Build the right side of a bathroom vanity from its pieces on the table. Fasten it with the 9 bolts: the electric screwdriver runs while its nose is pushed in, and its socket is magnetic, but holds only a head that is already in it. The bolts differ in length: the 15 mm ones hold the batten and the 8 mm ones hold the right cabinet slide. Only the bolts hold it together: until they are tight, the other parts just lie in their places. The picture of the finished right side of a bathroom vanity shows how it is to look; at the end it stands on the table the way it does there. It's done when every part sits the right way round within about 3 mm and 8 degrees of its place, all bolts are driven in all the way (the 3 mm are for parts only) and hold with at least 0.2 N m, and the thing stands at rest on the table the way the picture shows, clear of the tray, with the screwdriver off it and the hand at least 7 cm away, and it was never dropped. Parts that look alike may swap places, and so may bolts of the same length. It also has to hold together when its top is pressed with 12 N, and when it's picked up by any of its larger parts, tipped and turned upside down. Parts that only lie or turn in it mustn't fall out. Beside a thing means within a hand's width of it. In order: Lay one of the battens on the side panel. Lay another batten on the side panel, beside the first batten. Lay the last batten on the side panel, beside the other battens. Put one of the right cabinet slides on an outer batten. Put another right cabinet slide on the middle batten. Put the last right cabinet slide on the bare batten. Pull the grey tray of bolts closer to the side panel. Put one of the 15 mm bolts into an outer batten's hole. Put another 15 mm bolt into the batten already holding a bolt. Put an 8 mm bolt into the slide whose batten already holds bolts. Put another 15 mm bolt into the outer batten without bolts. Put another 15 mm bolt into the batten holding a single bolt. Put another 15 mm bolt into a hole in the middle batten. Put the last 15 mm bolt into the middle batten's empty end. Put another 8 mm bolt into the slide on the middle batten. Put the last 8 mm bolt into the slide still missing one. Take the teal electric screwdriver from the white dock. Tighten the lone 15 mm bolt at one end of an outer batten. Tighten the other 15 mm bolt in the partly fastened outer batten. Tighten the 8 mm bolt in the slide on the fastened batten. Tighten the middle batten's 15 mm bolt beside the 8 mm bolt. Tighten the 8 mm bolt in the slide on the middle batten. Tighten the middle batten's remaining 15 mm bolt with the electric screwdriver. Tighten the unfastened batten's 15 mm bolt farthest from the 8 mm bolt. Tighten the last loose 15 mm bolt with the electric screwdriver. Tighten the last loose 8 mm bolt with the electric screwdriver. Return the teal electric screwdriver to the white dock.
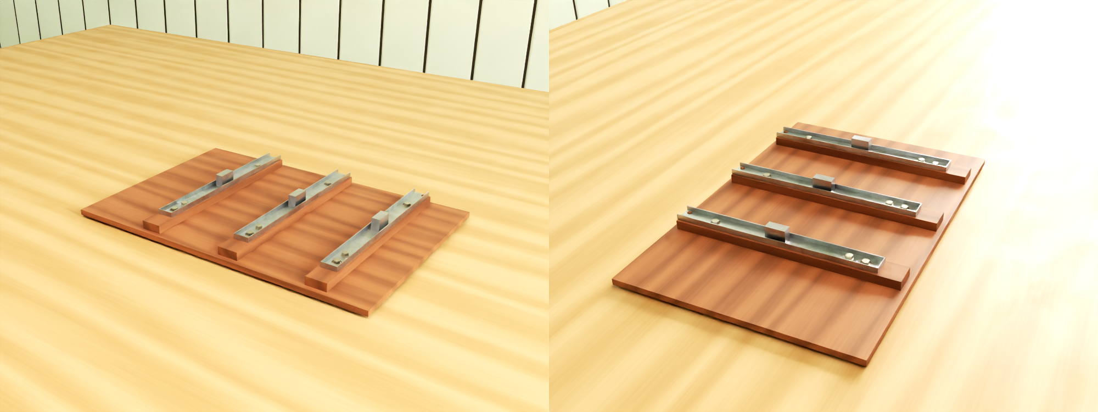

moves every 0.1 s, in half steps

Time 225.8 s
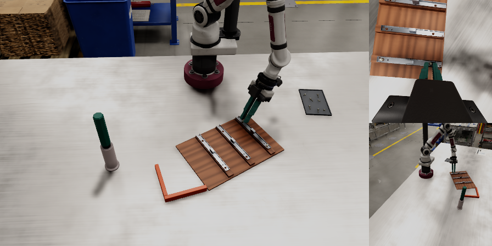C546 R557701449463590478449500586010

hold
hold
hold
hold
hold
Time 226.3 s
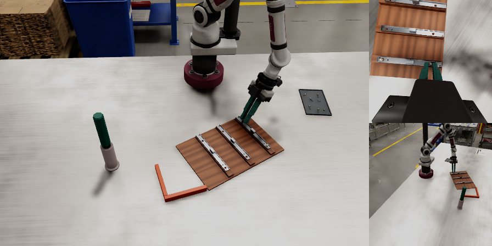C546 R557701449463590478449500586010

hold
hold
hold
hold
hold
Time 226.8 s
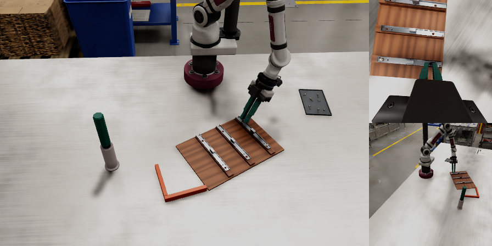C546 R557701449463590478449500586010

hold
hold
hold
hold
hold
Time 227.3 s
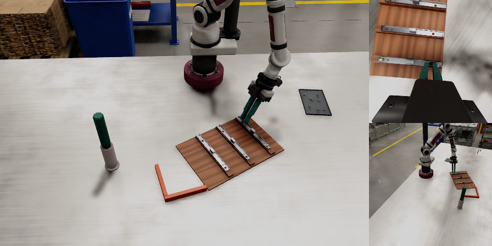C546 R557701449463590478449500586010

hold
hold
hold
hold
hold
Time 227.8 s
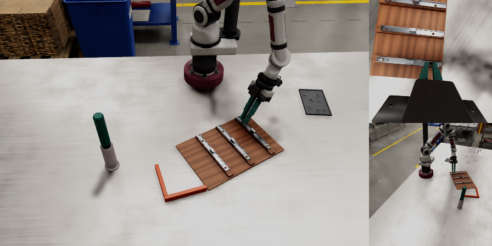C546 R557701449463590478449500586010

hold
hold
hold
hold
hold
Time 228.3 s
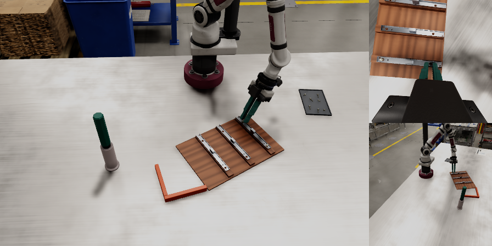C546 R557701449463590478449500586010

hold
hold
hold
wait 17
R500494500
R500476500
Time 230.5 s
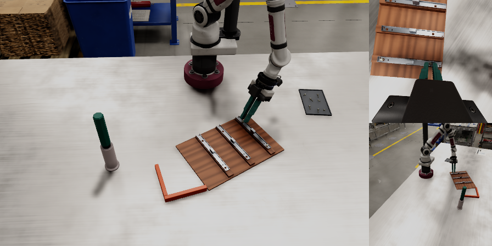C546 R557700449463590478449500586010

R502454501504502502500
R511434505514506504500
R528440517529508504505
R553480533547510499500
R576520545559510491500
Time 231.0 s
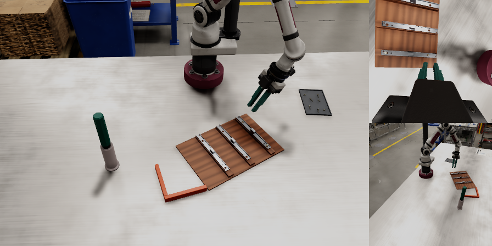C546 R563689452461592497454483587015

R594538550561508481497
R602540552558504473500
R605538549554502467500
R609530546550502461500
R611516541546502455500
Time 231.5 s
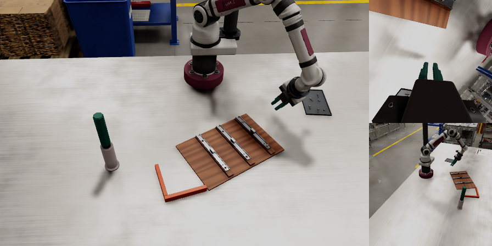C546 R591698466485587547448453571012

R614502533542502449500
R618494524540504445500
R618486515537504442500
R615478507532504438500
R605476501528504436500
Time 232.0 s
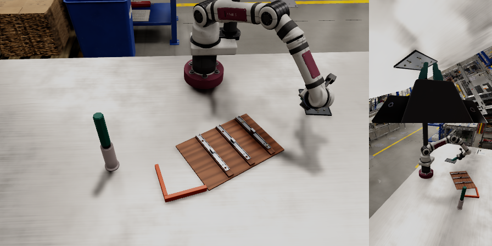C546 R620695471523566572427463557012

R595480492525506434500
R585494485520508435500
R568516484514510443500
R547534488510508458500
R525538494506506476500
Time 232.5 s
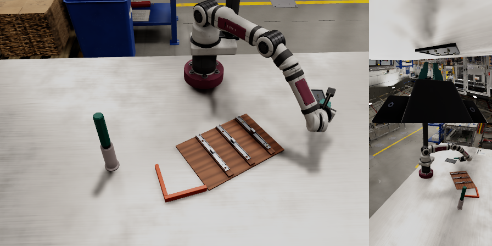C546 R637697468549540578418489557012

R510534498
hold
hold
R500502500
hold
hold
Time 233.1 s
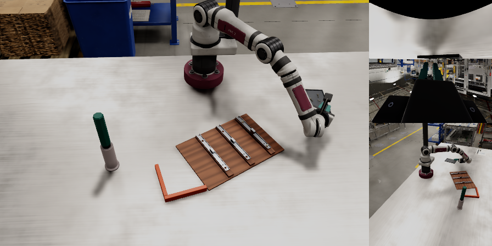C546 R638701468552537577419491558012

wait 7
R501506498
R501516498
R501520498500502500500
R501516498
hold
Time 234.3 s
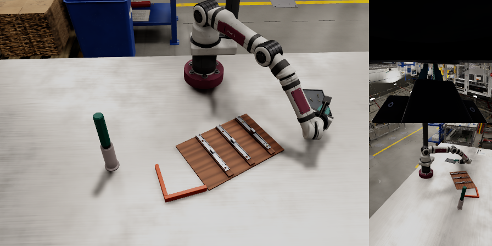C546 R638704467552537577419491559012

R500504500
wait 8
R500502500
hold
R501500498498500499488
hold
